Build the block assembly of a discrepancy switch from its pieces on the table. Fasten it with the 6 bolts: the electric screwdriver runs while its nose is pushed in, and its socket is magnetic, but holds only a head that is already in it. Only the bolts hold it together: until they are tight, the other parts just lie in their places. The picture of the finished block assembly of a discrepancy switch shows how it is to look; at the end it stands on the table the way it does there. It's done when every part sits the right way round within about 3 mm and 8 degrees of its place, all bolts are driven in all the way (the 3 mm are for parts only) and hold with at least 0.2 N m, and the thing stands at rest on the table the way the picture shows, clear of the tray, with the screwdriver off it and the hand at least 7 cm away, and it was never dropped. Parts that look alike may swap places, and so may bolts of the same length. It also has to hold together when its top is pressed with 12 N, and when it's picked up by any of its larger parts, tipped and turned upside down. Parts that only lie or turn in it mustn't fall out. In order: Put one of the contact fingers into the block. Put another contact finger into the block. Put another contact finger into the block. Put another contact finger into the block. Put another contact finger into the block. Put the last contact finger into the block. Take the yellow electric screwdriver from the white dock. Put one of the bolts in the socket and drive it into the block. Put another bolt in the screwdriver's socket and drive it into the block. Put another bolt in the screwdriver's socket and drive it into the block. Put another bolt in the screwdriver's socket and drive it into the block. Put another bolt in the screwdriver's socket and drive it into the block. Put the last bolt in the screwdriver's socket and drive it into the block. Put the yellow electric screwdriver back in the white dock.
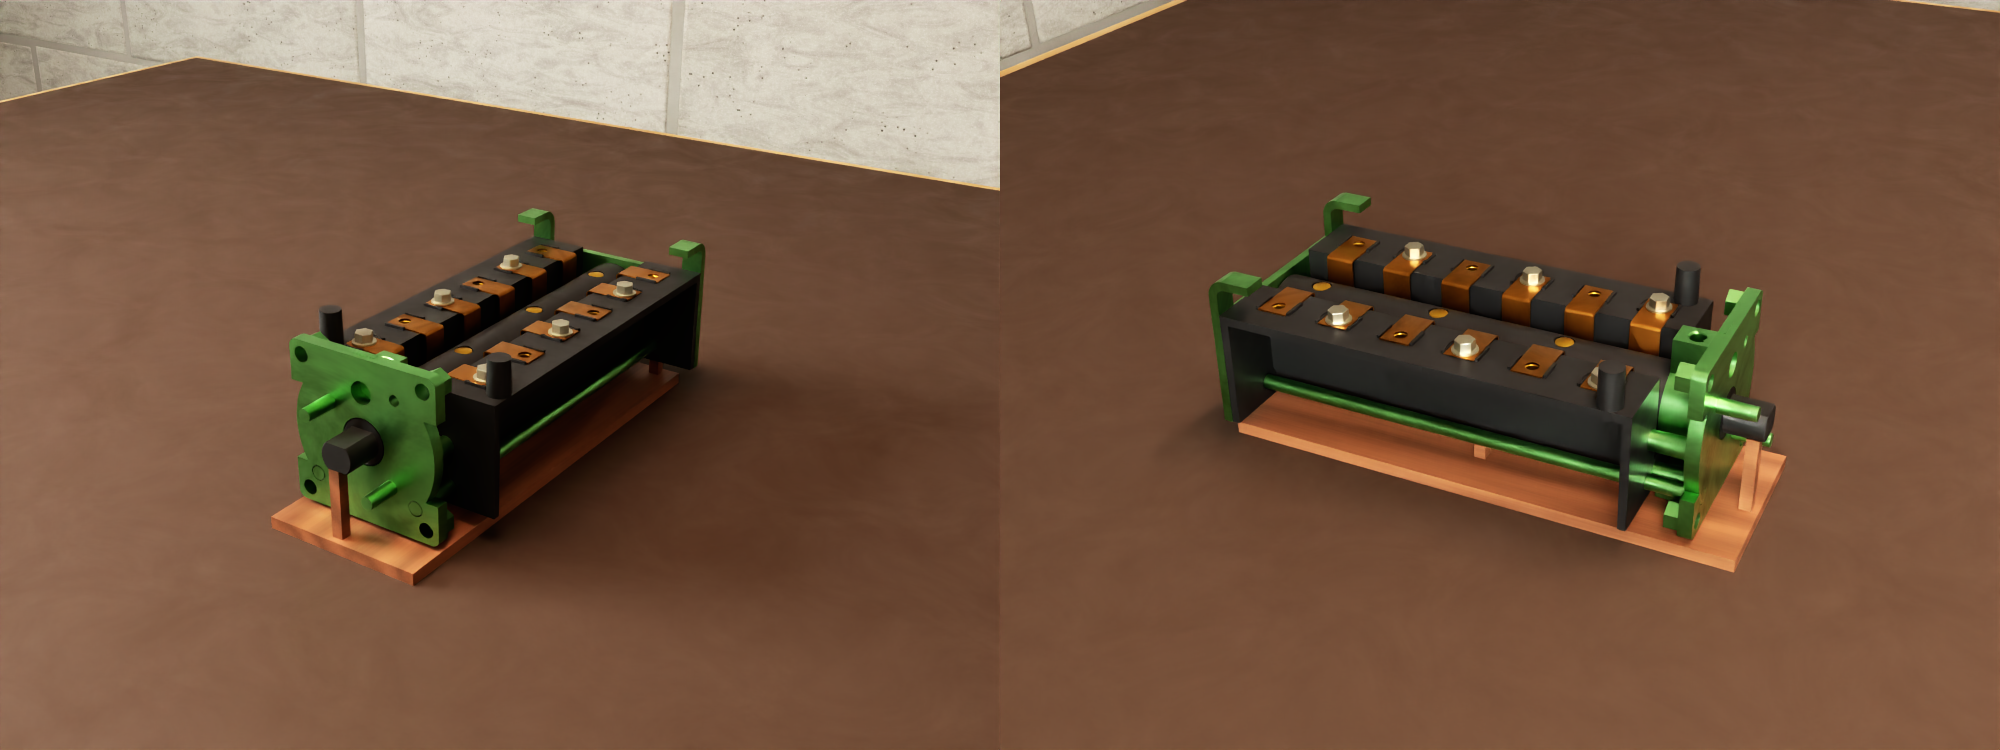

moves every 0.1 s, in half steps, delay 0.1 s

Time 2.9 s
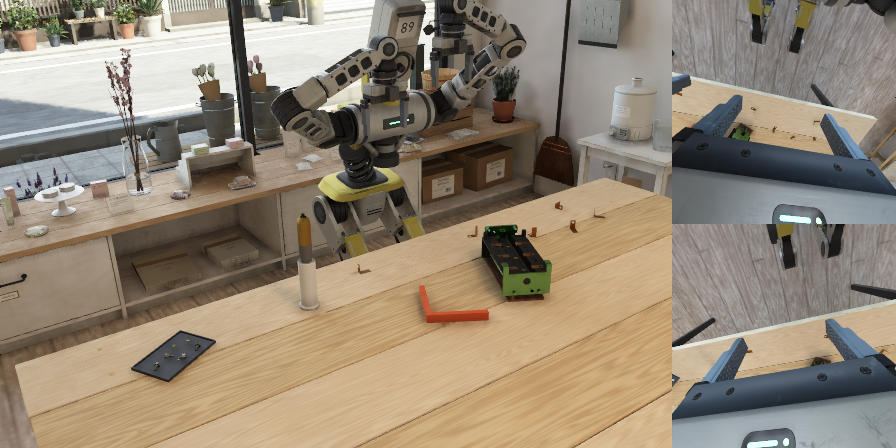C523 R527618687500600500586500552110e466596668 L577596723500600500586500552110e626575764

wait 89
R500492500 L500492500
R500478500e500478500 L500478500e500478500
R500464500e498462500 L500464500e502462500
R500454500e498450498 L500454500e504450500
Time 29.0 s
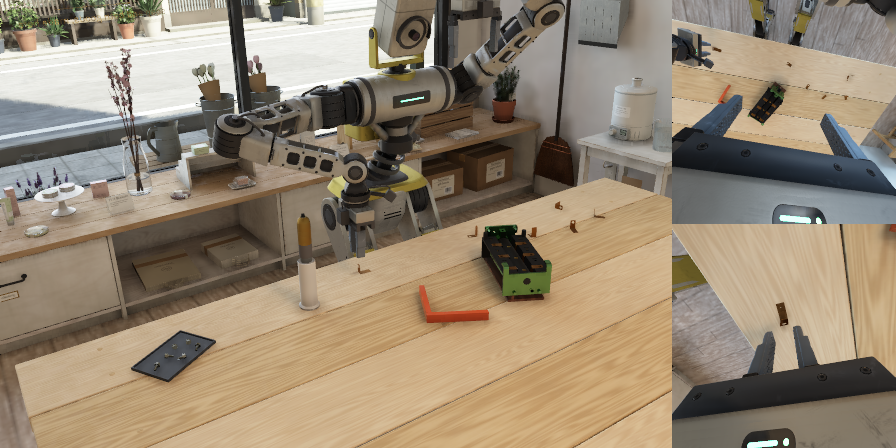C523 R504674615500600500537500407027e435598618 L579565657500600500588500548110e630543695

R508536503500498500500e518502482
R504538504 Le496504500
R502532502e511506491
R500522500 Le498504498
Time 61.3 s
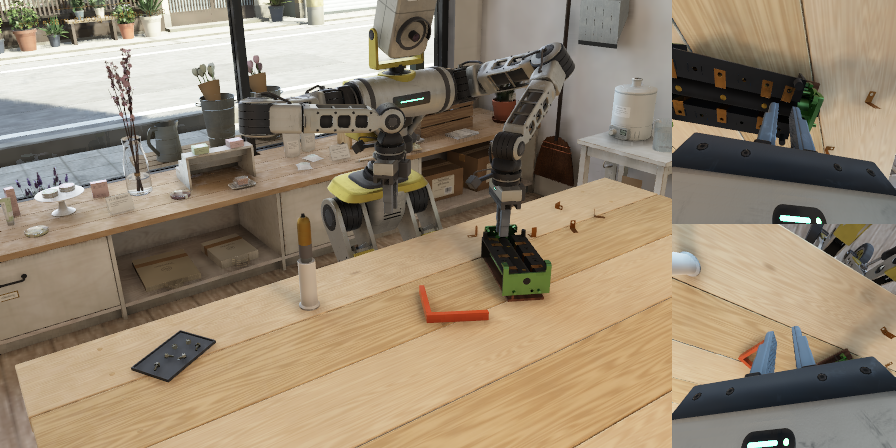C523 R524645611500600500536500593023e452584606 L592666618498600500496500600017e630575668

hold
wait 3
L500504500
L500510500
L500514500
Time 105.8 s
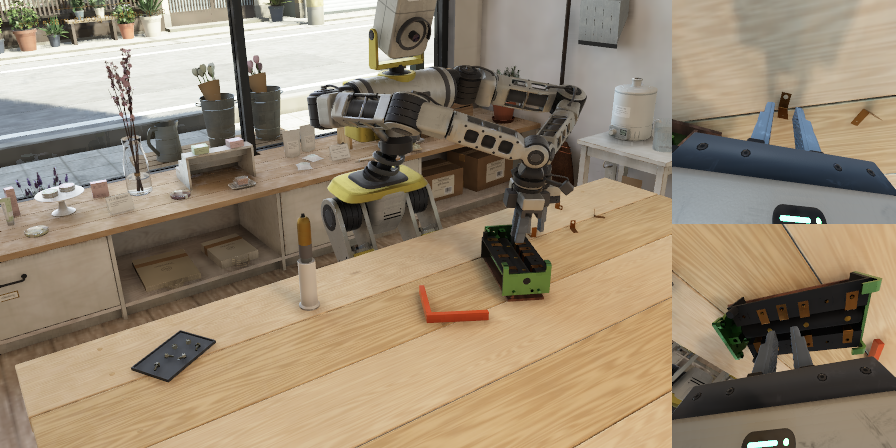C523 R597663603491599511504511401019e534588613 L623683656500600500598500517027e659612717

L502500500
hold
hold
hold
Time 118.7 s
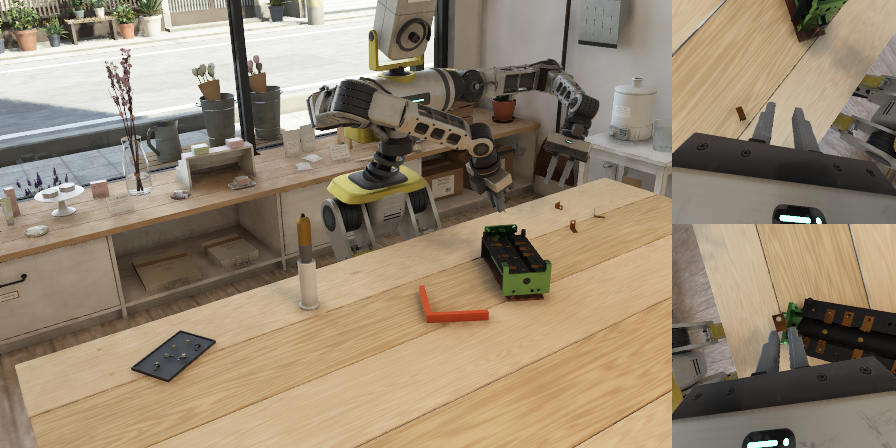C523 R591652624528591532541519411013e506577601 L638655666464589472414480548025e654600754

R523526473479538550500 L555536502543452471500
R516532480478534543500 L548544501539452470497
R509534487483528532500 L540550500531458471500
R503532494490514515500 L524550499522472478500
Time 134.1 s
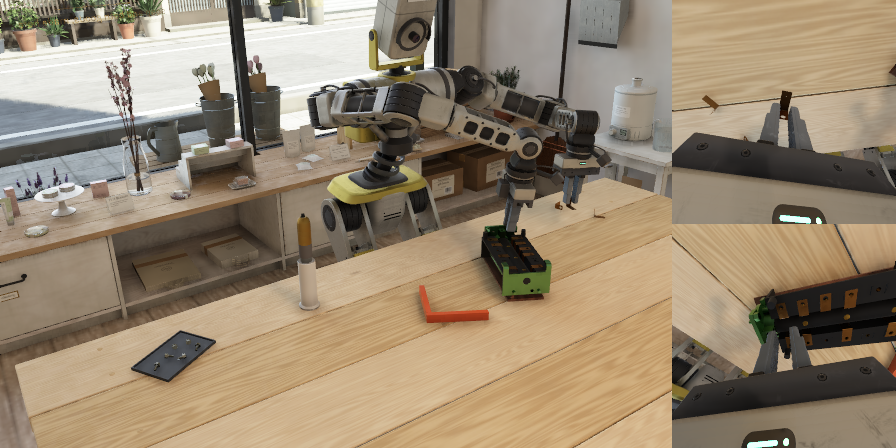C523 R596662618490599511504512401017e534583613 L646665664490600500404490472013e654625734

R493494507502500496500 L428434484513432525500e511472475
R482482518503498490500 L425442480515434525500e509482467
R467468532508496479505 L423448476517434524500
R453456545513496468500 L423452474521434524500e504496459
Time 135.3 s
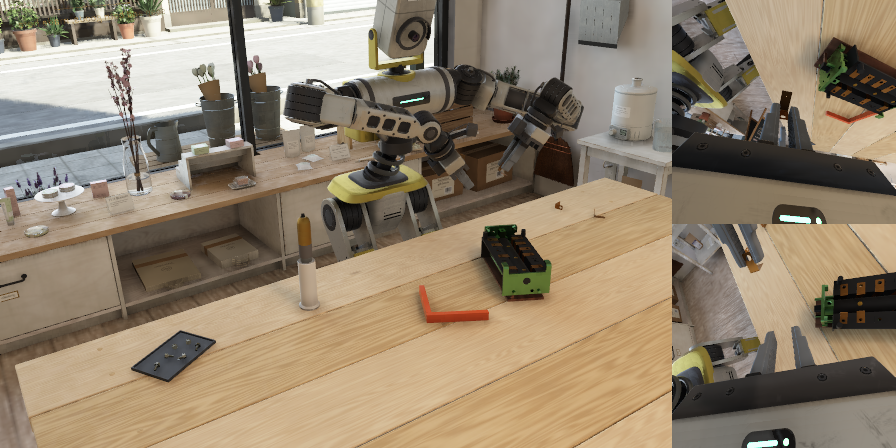C523 R573640640556574536529523407022e477578599 L596636650443582497521511403013e656620712

R535524528504498485500 L461538494509488507500
R528524519e546494497 L474532497
R517514510 L484520498500498500500
hold
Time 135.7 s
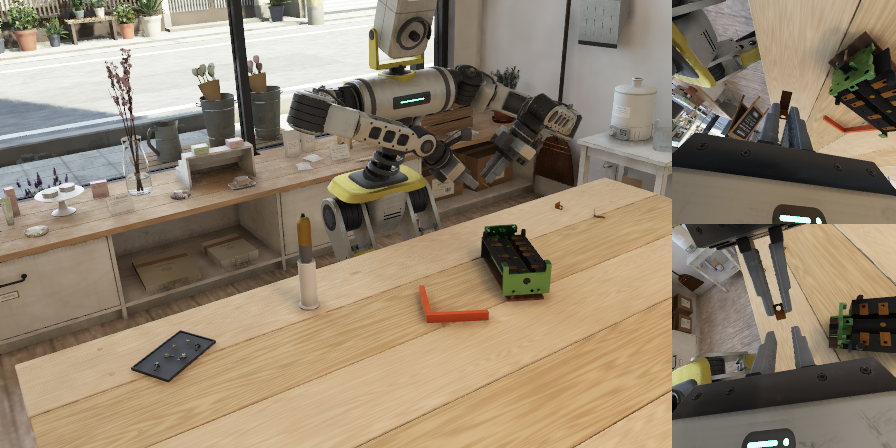C523 R579643646565564540534522408022e482580598 L587642649438579497532522408013e654624709

hold
L500500500
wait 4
R502502502
R504508504
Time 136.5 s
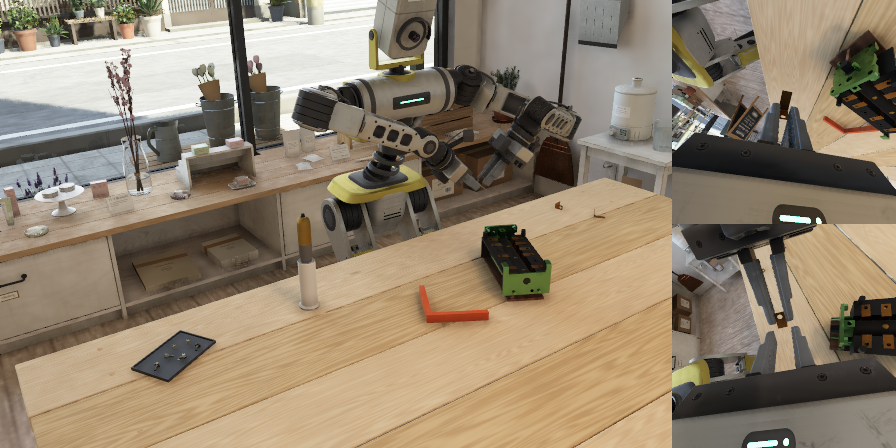C523 R580644647565565539533522408022e484580598 L585644649439579496533521408013e653625709

R509514505502498500500
R511514505
R508508503
R506506503
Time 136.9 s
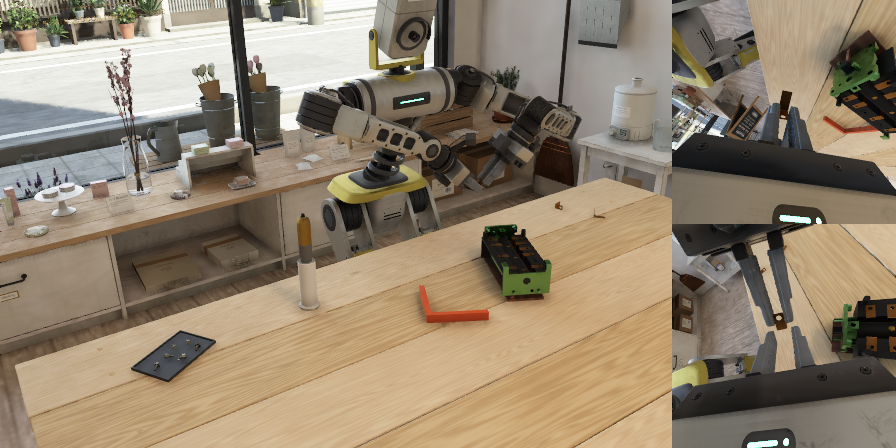C523 R582646648565564541534523409022e486581598 L585644649439579496533521408013e653625709

R504504504
R502502502
hold
hold
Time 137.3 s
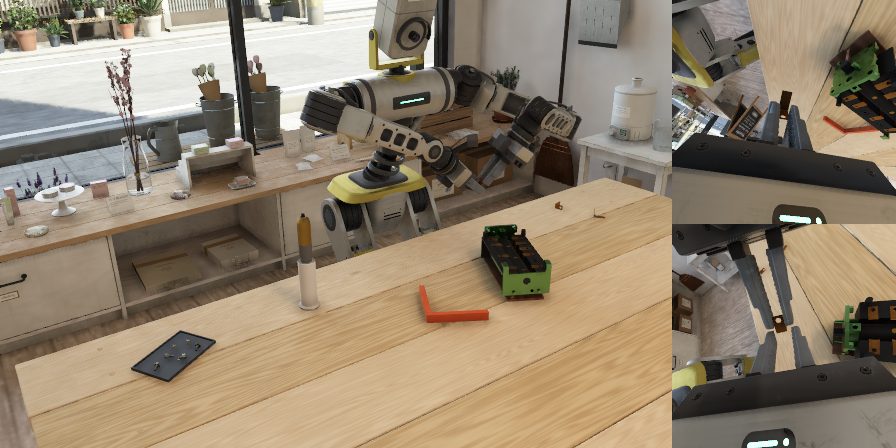C523 R583647648565564541534523409022e488581598 L585644649439579496533521408013e653625709

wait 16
R498500502
hold
hold
hold
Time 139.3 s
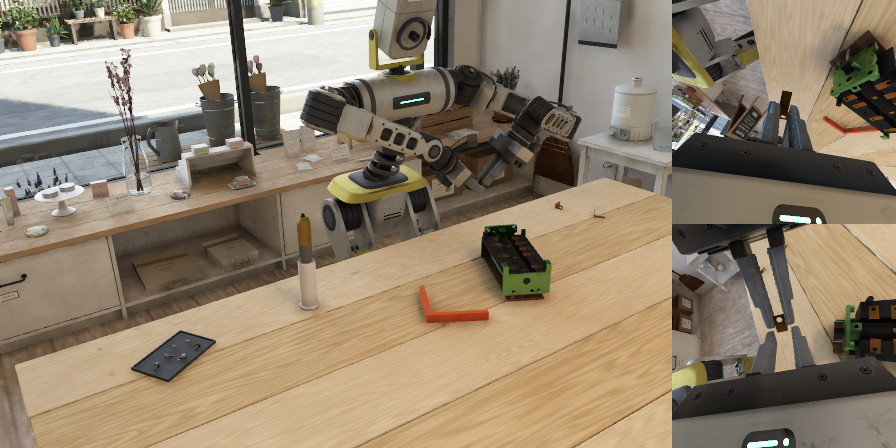C523 R582647649565564541534523409022e488580598 L585644649439579496533521408013e653625709

hold
hold
hold
hold
hold
hold
R500500500500500500478
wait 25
L500500500500500500514
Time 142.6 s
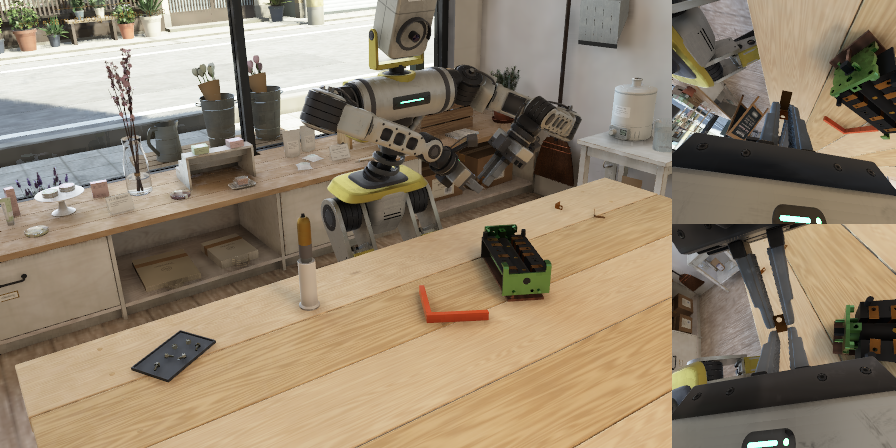C523 R582647649565564541534523409013e488580598 L585644649438579496533521408013e653625709

L500500500500500500511
hold
hold
L506492501
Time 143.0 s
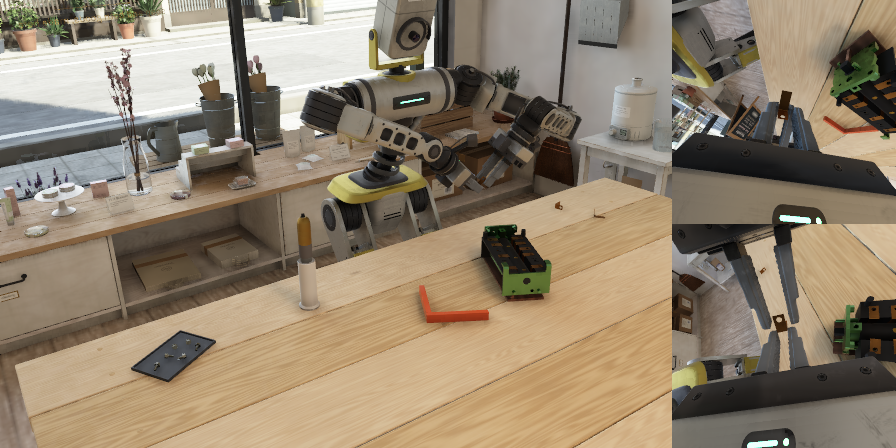C523 R582647649565564541534523409013e488580598 L585644649438579496533521408024e653625709

L518476502
R491492495 L533464505498502498500
R478482486500502500500 L545458507495506494500
R472474479509512509500 L562464515493512489504
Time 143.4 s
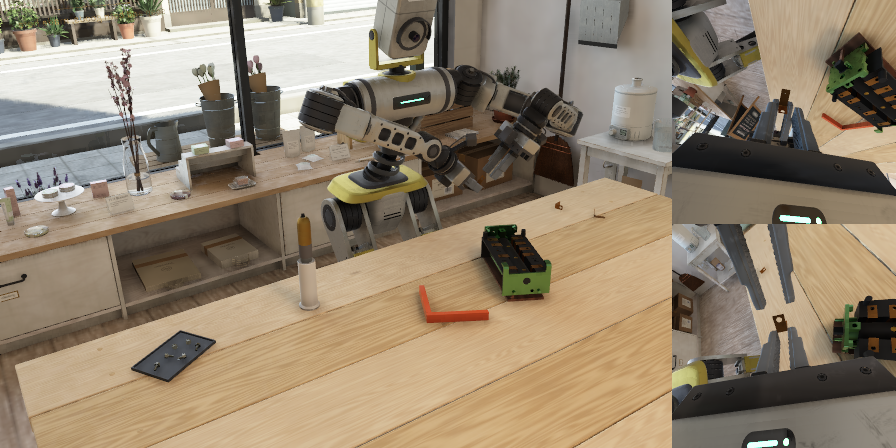C523 R581646648565564541534523409013e487581598 L591638649439579496532520407024e655622710

R475476473521526524500 L581476526488518483500
R485482469530538535500 L594492534488522479497
R494488466535544541500 L599506538488524479500
R500492466535548541500 L599516538488524479500
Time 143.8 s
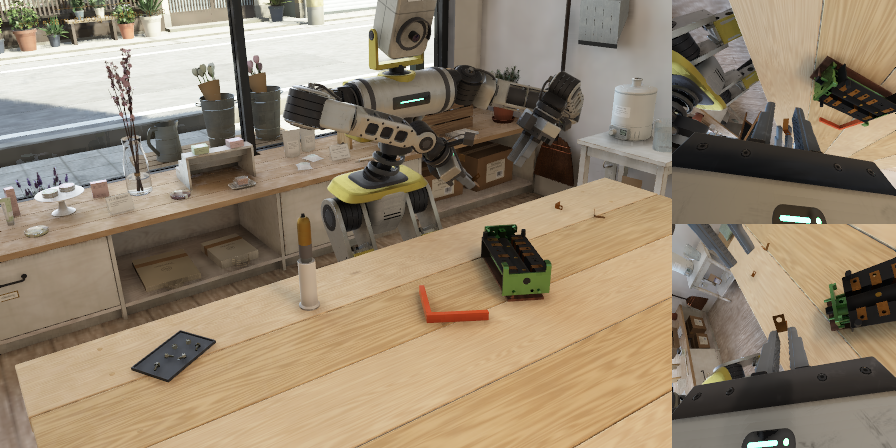C523 R576641642561570538508543410013e479578599 L609634655449586497520508402025e658616718

R504496465533550541500e521462510 L597524540490526479500
R506498465531552541500 L595526542492526479500
R511498467528552539500 L595526544492526479500
R511500467526554537500 L595530544492526479504
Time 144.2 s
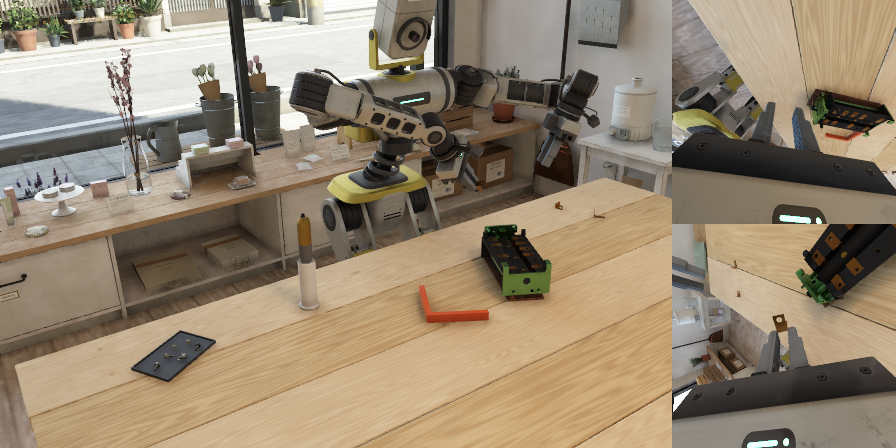C523 R577641635553577535466558426013e483572601 L627638663461592498504500400025e659611731

R513504466524556538500 L593534544492526479500
R514506466524556538500 L589540545494526479500
R514508466522558536500 L587546543496526478497
R516508466520560534500 L585550541496528478500
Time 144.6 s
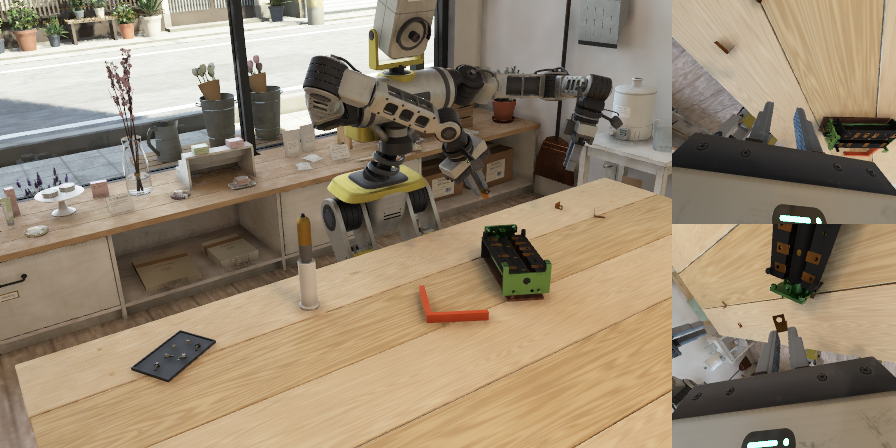C523 R580641627543585530422552466013e491565603 L650647674477597499482494402029e657606744

R517508468520560534500 L583550539496528478500
R517508468518560534500 L578554536498528478500
R517510468516562533500 L572560535498528480500
R517512470513564531500 L555564528500522482500
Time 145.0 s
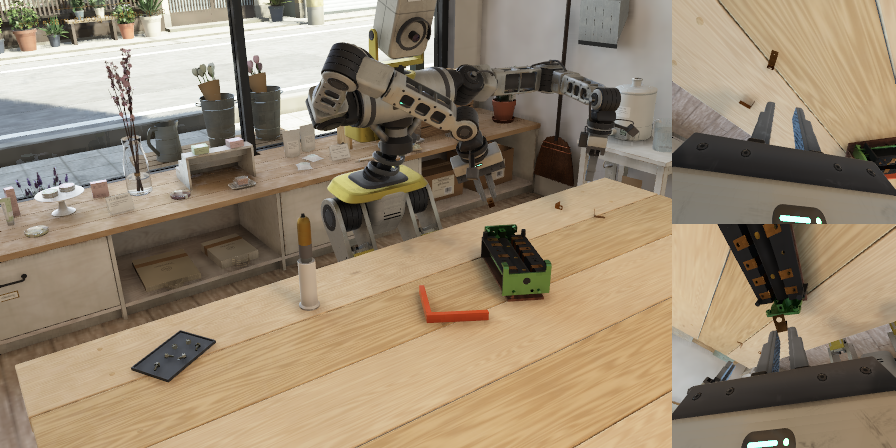C523 R584643620533591526406530512013e501560607 L667659682492600500461497408026e655601752

R517514470511564531500e543506509 L532564519501514488500
R517518468509564531500e536526496 L513556507499508494500
R517520468509564529500e536534494 L502542502500504496500
R517522470507566527500e538528500 L498524500
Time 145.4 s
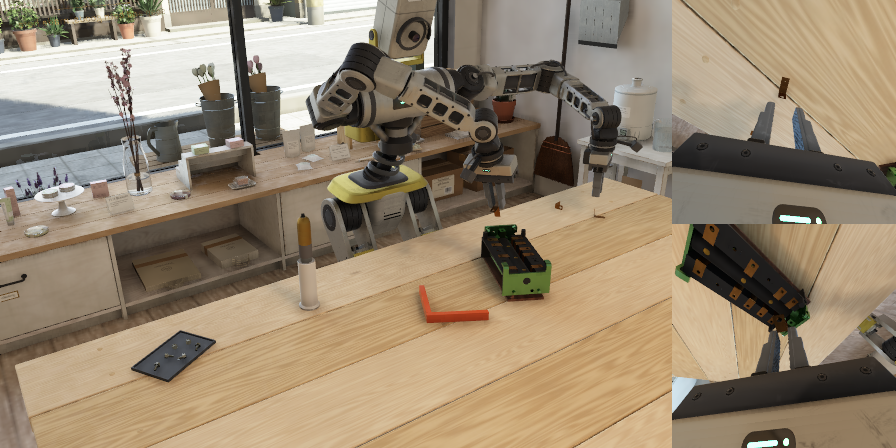C523 R587647613522595521419506558013e511561609 L674671685500600500452500412026e654600753

R517522472505568526500e539526504 L498510500
R515524472501568526500
R513528474501568526500
R512532479498564522500
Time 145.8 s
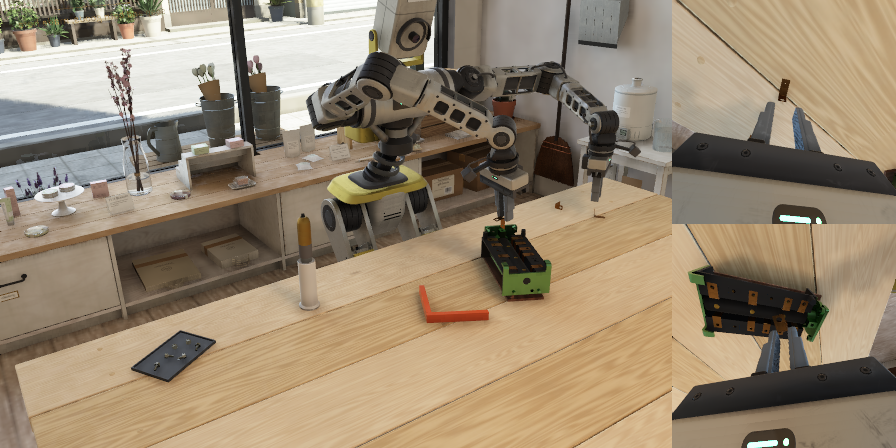C523 R590651607513598516452492587013e519566611 L674674686500600500452500412026e654601753

R506538481498558518500
R503538488498542514500
R501534494499520508500
R502524498498506502500
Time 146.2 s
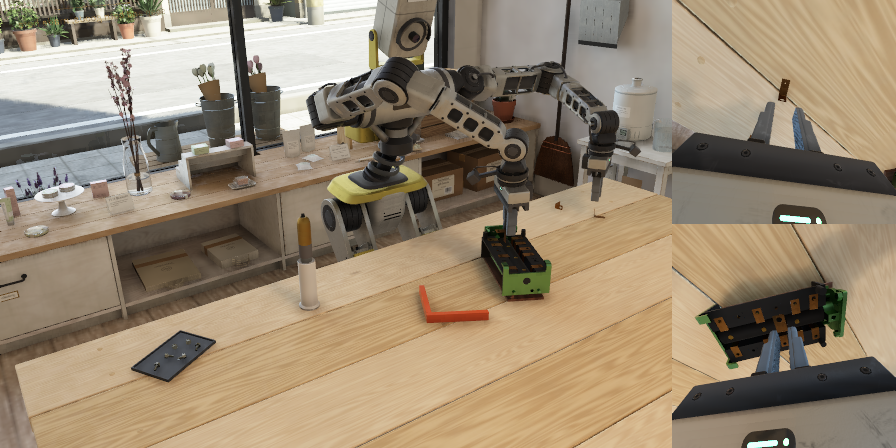C523 R592659603504599511493489599013e529570614 L674674686500600500452500412026e654601753

R502512498
hold
R500500500502500500500
hold
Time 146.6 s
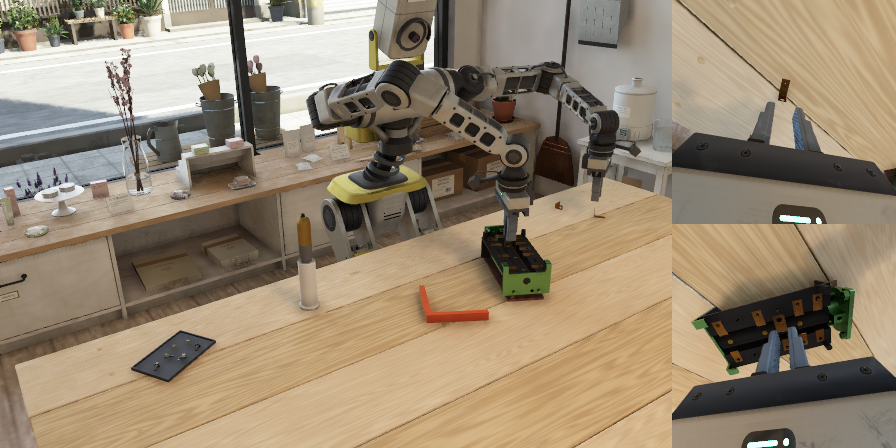C523 R593662603503599511496489599013e530572615 L674674686500600500452500412026e654601753

hold
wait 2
R500502500500500502500
R500506502501500506500
R500512504499500508500
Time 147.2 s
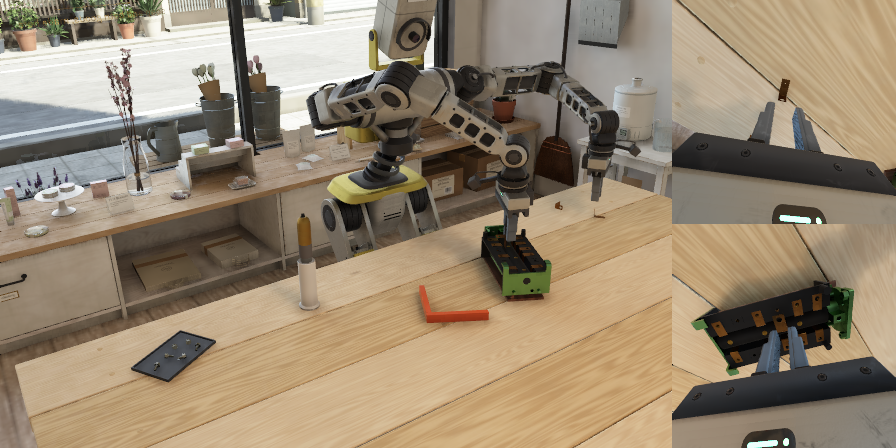C523 R592662603503599512496489599013e530573614 L674674686500600500452500412026e654601753

R498518502e506518497
R498524500
R498524498
R500522500500500498500e495518488
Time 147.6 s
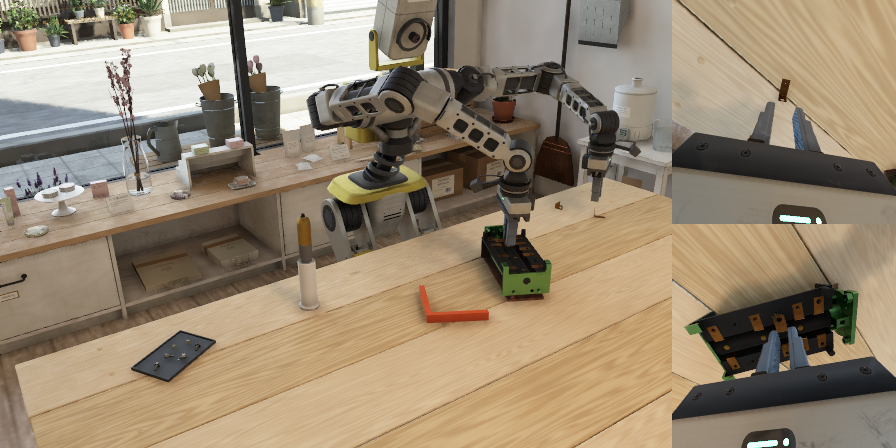C523 R592666604499599511496489599013e532576614 L674674686500600500452500412026e654602753

R502518500501500494500
R500516498501500488500
R500510498500500486500
R498506498501502488500
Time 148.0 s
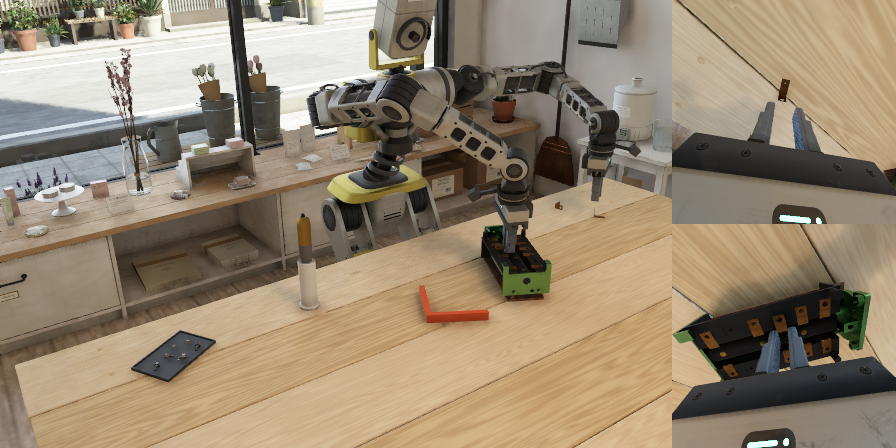C523 R592670603504599512496488599013e530579612 L674674686500600500452500412026e654601753

hold
hold
R500502498
hold
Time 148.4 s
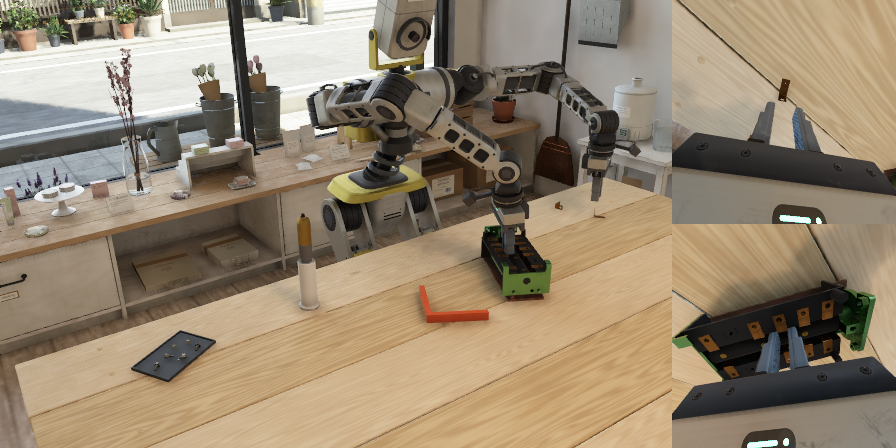C523 R592671603509599512496488599013e527578610 L674674686500600500452500412026e654601753

hold
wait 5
R498502498500500500515
R498502498500500500506
hold
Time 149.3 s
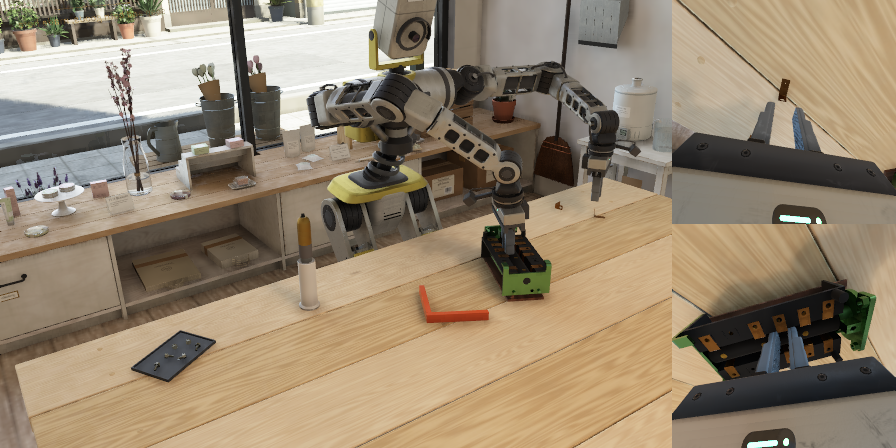C523 R592671603509599512496488599020e527578610 L674674686500600500452500412026e654601753

hold
hold
R498496502
R498490502
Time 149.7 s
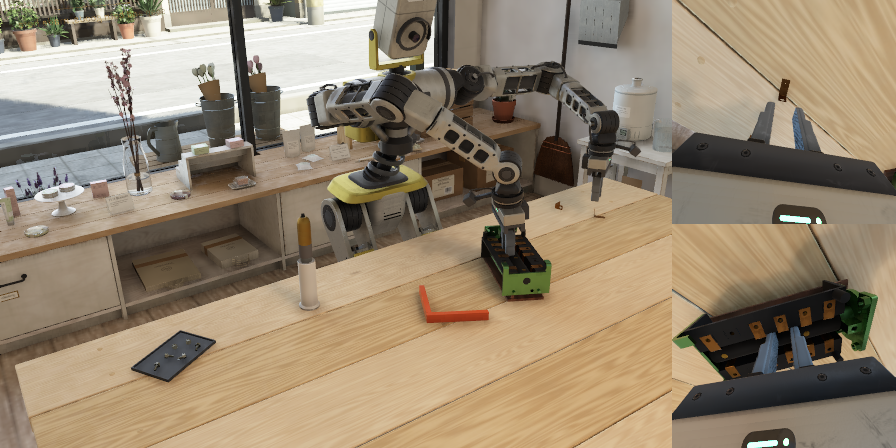C523 R592671603509599512496488599019e527578610 L674674686500600500452500412026e654601753

R498480502
R498470500
R500464498
R502466498
